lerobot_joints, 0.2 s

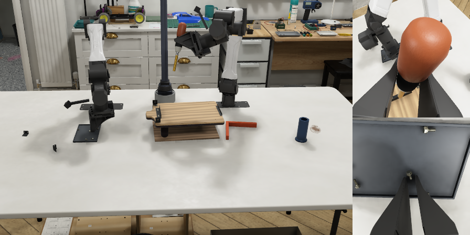R joints 7 -1 130 51 90 -96, 313 -311 16, 0 0 -100, -97 -23 0, 12. L joints 22 -16 97 69 26 94, 214 50 362, -14 -91 -38, -84 31 -44, 30. Camera 1876 -40 835, -90 5 -44, 5 100 0
{"right_j1.pos": 7.3, "right_j2.pos": -0.6, "right_j3.pos": 129.8, "right_j4.pos": 50.9, "right_j5.pos": 89.8, "right_j6.pos": -96.2, "right_grip.pos": 16, "left_j1.pos": 22.5, "left_j2.pos": -16.0, "left_j3.pos": 97.5, "left_j4.pos": 68.5, "left_j5.pos": 26.0, "left_j6.pos": 94.4, "left_grip.pos": 39}

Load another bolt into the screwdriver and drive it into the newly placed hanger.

{"right_j1.pos": 7.3, "right_j2.pos": -0.3, "right_j3.pos": 129.8, "right_j4.pos": 50.9, "right_j5.pos": 89.8, "right_j6.pos": -96.2, "right_grip.pos": 16, "left_j1.pos": 22.5, "left_j2.pos": -16.0, "left_j3.pos": 97.5, "left_j4.pos": 68.5, "left_j5.pos": 26.0, "left_j6.pos": 94.4, "left_grip.pos": 26}
